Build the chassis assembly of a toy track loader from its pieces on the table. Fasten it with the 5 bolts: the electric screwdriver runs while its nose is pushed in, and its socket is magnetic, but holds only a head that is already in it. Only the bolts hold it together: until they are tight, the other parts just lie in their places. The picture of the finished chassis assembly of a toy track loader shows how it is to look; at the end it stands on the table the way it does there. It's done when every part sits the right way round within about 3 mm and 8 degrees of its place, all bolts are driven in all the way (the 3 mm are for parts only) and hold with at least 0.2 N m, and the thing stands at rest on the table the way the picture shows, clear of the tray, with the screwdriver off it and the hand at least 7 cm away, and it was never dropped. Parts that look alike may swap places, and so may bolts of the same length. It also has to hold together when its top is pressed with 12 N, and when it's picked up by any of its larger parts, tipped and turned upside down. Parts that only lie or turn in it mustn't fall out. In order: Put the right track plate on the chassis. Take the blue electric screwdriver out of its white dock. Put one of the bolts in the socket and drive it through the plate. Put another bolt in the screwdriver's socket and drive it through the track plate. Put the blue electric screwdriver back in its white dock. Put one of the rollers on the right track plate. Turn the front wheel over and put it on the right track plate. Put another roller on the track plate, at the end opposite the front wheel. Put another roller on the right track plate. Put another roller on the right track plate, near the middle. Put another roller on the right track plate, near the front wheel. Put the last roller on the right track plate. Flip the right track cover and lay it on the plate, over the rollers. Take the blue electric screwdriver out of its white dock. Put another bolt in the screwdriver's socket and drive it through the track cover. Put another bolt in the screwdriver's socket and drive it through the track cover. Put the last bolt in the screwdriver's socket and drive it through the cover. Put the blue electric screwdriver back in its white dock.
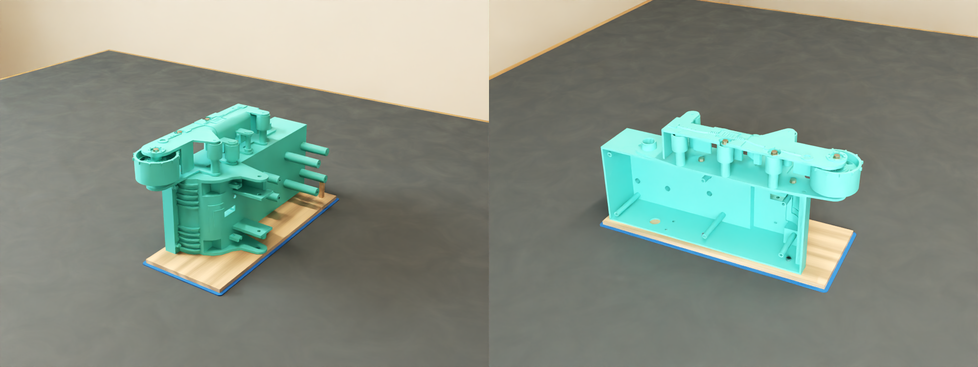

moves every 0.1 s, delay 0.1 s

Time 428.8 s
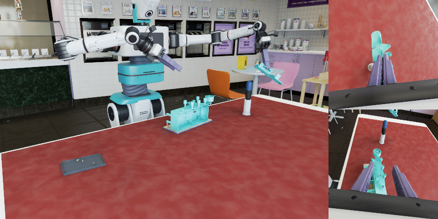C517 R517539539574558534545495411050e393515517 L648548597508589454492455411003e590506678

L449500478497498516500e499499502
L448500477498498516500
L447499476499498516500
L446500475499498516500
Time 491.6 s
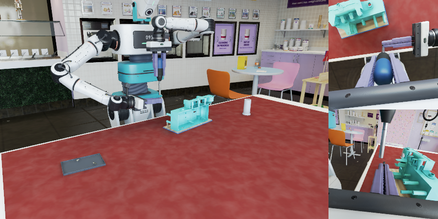C517 R496585563581511557558500418002e376542535 L494552565500600500418500443034e560489601

L504502495
L504502495500500501500
R500499500 L502502497
L501502499
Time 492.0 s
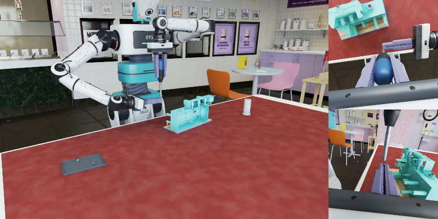C517 R496585563581511557558500418002e376542535 L495553563499600500418500443034e560490601

L500502500
L500502500
L500502500
L500503500
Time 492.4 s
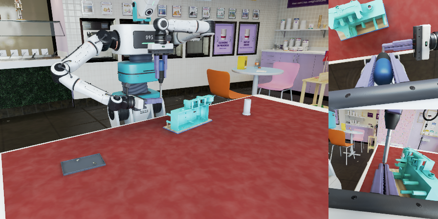C517 R496585563581511557558500418002e375542535 L495554563499600500418499443034e561491601

L500504500
L500505500
L500505500
L501505501
